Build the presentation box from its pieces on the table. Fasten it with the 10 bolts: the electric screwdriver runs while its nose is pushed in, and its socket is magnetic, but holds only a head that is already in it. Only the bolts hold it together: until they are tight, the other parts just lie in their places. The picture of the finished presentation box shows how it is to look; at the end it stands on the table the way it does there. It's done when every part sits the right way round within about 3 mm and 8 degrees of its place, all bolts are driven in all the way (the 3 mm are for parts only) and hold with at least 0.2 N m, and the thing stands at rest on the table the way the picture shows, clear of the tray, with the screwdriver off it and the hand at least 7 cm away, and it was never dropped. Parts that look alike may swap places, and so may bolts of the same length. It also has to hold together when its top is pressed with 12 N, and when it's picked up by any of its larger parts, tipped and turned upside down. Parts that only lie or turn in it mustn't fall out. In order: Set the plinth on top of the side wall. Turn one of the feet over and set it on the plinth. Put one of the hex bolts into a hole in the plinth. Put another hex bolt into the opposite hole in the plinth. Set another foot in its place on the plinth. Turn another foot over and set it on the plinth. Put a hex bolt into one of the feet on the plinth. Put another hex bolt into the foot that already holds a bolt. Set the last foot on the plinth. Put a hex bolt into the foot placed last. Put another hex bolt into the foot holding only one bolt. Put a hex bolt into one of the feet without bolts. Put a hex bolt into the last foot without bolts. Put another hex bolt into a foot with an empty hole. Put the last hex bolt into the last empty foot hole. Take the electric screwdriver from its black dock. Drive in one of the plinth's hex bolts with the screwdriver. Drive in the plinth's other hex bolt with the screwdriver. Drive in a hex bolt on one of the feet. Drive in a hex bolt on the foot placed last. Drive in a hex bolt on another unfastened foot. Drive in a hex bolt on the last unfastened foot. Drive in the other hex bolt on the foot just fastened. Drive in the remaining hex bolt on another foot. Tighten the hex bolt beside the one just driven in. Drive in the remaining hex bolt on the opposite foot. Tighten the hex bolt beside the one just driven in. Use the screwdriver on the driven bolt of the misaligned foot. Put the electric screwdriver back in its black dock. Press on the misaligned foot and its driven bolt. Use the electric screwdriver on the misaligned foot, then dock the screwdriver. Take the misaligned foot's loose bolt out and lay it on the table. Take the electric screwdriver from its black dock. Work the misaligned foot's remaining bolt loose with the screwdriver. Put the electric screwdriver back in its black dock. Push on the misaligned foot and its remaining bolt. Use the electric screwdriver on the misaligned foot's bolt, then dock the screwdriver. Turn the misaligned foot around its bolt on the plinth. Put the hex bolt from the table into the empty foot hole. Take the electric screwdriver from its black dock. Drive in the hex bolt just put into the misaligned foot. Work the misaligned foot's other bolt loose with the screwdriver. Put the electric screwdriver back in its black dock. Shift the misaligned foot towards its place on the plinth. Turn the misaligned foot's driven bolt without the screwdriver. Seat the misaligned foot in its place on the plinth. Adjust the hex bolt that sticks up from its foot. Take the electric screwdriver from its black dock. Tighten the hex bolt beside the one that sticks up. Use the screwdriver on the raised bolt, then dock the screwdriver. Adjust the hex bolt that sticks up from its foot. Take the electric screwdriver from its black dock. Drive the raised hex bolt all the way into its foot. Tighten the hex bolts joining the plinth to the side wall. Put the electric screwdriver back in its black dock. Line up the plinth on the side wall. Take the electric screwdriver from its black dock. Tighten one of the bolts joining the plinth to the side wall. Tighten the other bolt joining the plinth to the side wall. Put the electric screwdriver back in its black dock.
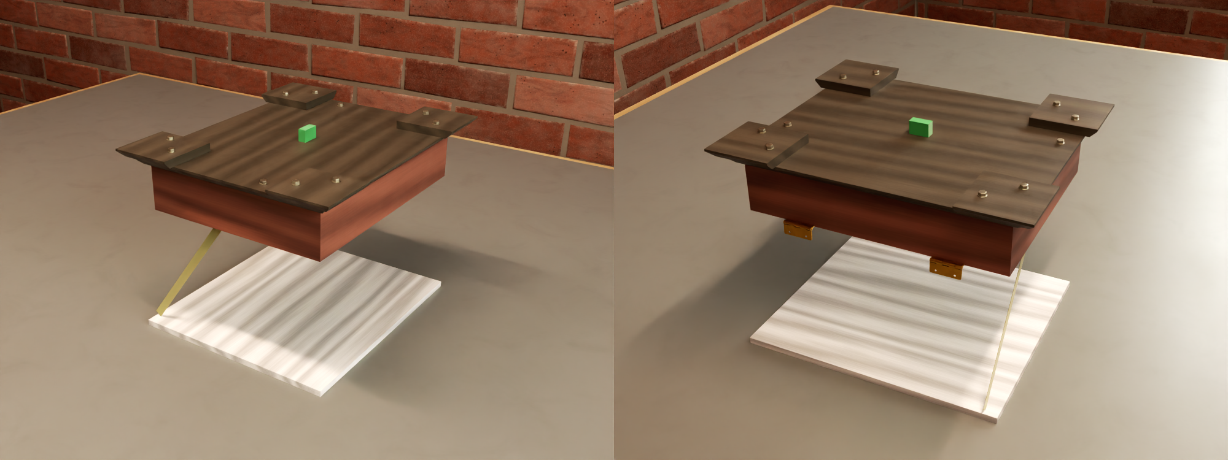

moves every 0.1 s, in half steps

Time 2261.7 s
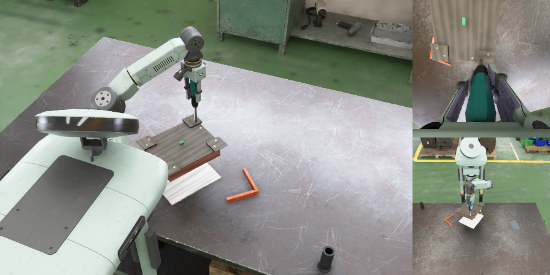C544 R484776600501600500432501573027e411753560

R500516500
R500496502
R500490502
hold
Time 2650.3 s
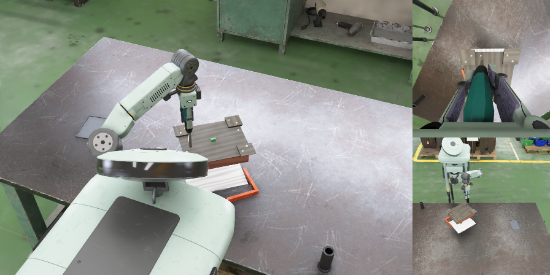C544 R479773561501600499476501597027e419747503

hold
hold
hold
hold
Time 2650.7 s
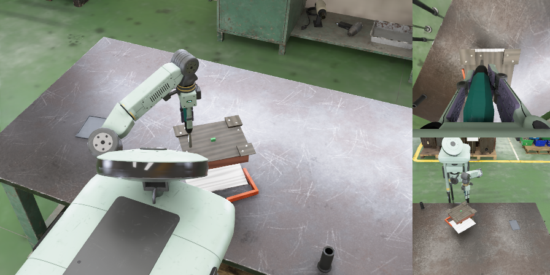C544 R479773561501600499476501597027e419747503

hold
hold
hold
hold
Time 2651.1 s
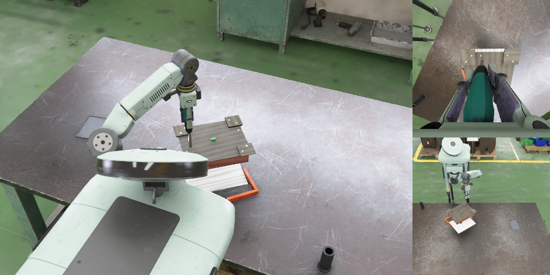C544 R479773561501600499476501597027e419747503

hold
hold
hold
hold
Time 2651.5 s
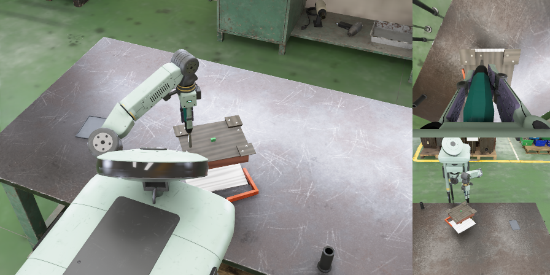C544 R479773561501600499476501597027e419747503

hold
hold
hold
hold
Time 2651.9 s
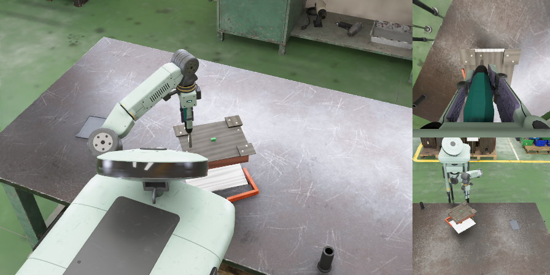C544 R479773561501600499476501597027e419747503

hold
hold
hold
hold
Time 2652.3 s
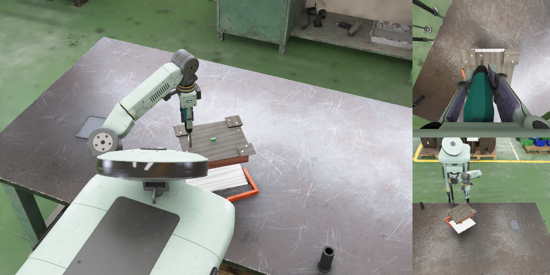C544 R479773561501600499476501597027e419747503

hold
hold
hold
hold
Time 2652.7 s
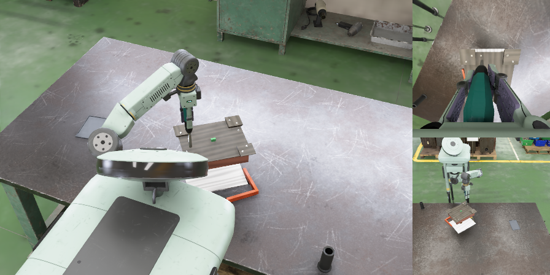C544 R479773561501600499476501597027e419747503

hold
hold
hold
hold
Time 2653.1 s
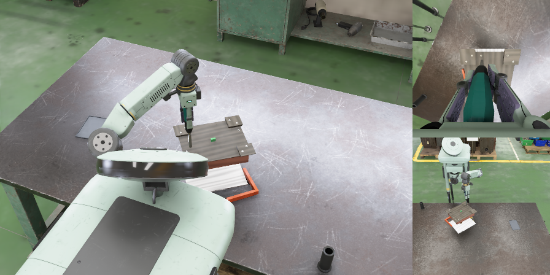C544 R479773561501600499476501597027e419747503

hold
hold
hold
hold
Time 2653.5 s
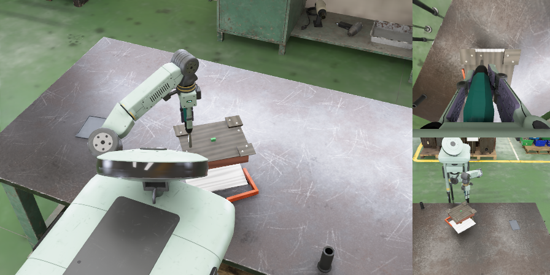C544 R479773561501600499476501597027e419747503

hold
hold
R496500501498498502500
R492504501494496503500
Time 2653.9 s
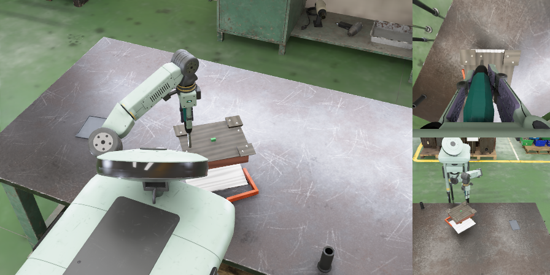C544 R478774561500600499476501597027e419747503

R489508498494498503500
R487510494
R489510494
R491508495
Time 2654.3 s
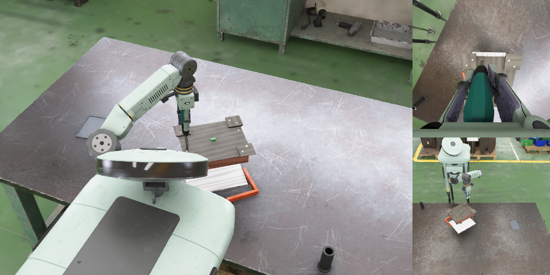C544 R476776560499600497475503597027e418748503

R496506499
R498504500
R500502500
R500502500
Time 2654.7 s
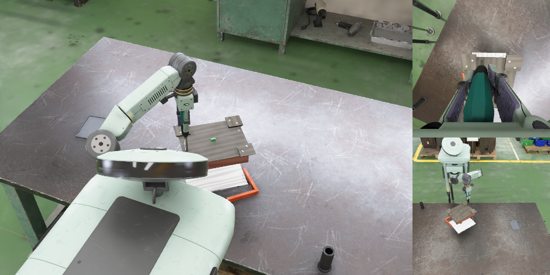C544 R476777560499600497475503597027e417749503

R500502500
R500502500
R500502500
R500502498
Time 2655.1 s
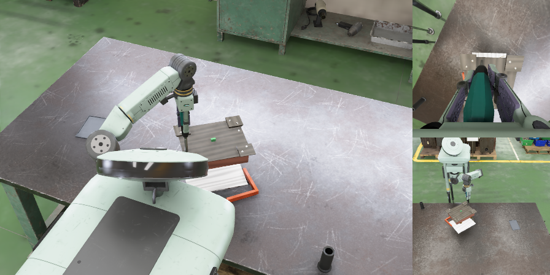C544 R476778560499600497475503597027e417749503

hold
R500502500
hold
R500502502
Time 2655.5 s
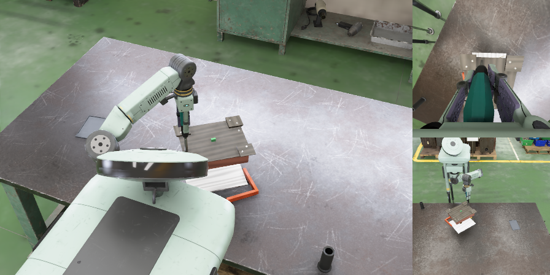C544 R476778560499600497475503597027e417749502

hold
R502502502
R502502500
hold
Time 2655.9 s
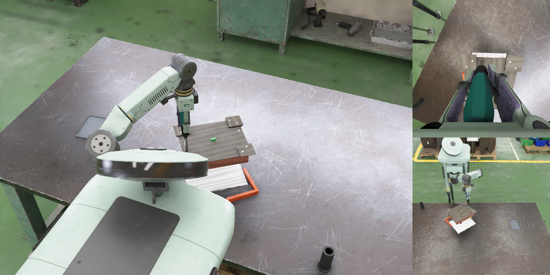C544 R476778560498600497475503597027e417749503

hold
hold
hold
hold
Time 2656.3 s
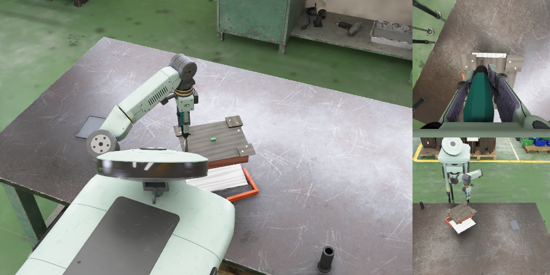C544 R476778560498600497475503597027e417749503

hold
hold
hold
hold
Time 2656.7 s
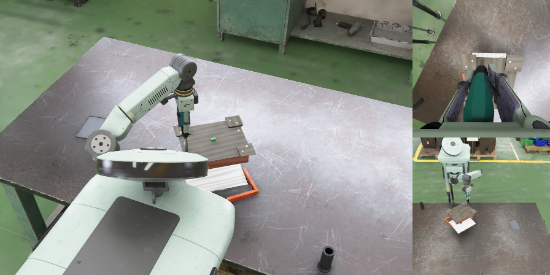C544 R476778560498600496475503597027e417749503

hold
hold
hold
hold
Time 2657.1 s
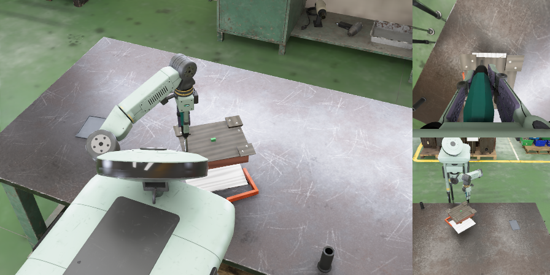C544 R476778560498600496475503597027e417749503

hold
hold
hold
hold
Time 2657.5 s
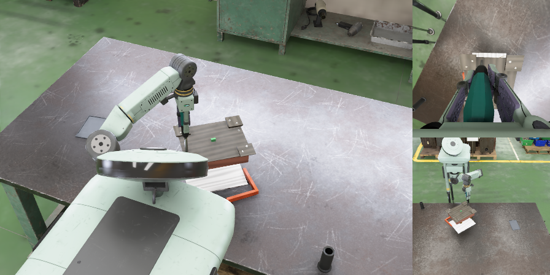C544 R476778560498600496475503597027e417749503

hold
hold
hold
hold
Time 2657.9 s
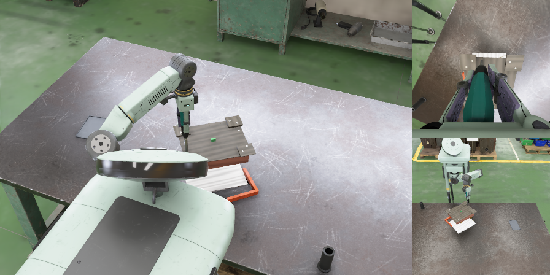C544 R476778560498600496475503597027e417749503

hold
hold
hold
hold
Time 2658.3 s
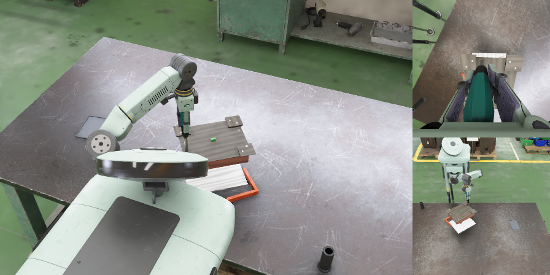C544 R476778560498600497475503597027e417749503

hold
hold
hold
hold
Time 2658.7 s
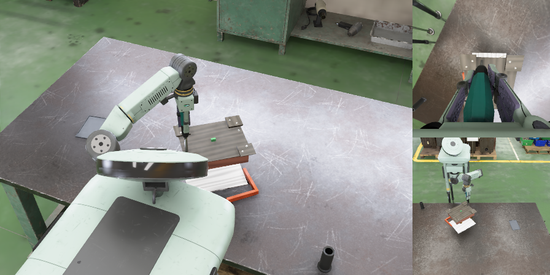C544 R476778560498600497475503597027e417749503

hold
hold
hold
hold
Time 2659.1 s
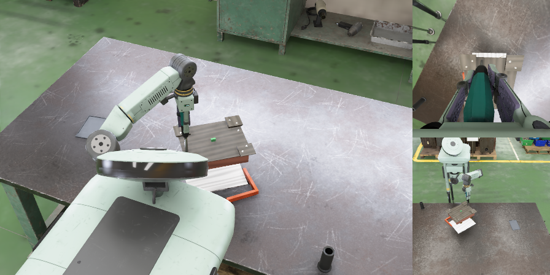C544 R476778560498600496475503597027e417749503

hold
hold
hold
hold
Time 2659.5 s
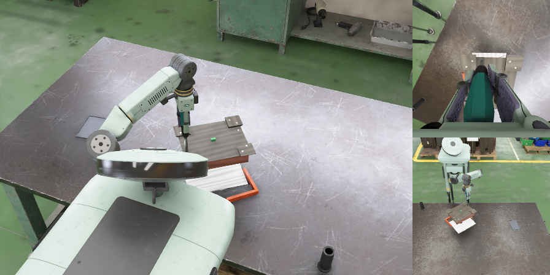C544 R476778560499600496475503597027e417749503

hold
R500504502
R498514502
hold
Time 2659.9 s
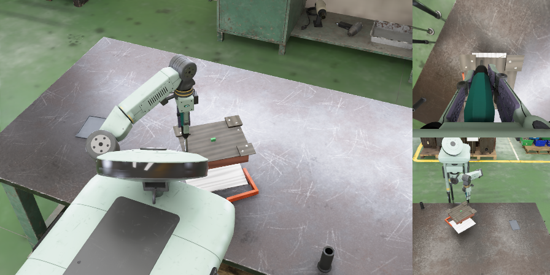C544 R476779560499600496475503597027e417749503

R500500500
R500490500
hold
R498500500
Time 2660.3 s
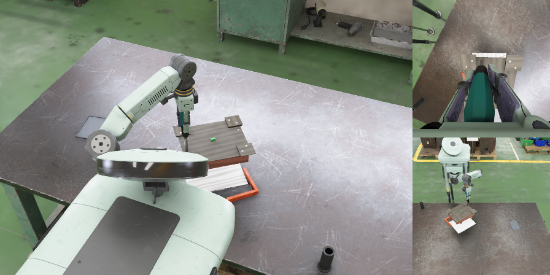C544 R476778560499600496475503597027e417749502

R500500500
hold
hold
hold
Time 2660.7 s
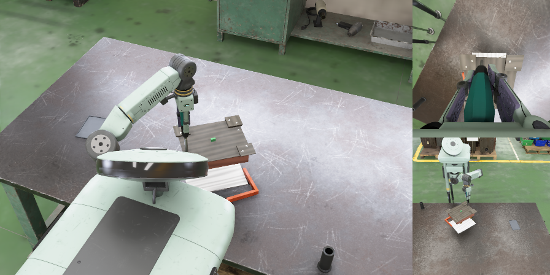C544 R476778560499600497475503597027e417749502

hold
hold
hold
hold
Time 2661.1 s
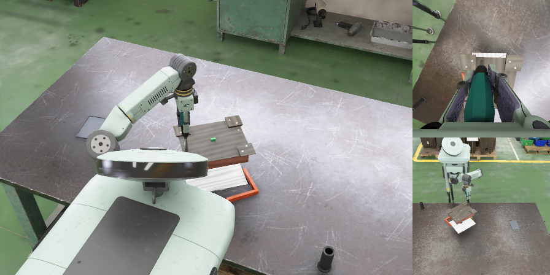C544 R476778560499600497475503597027e417749502

hold
hold
hold
hold
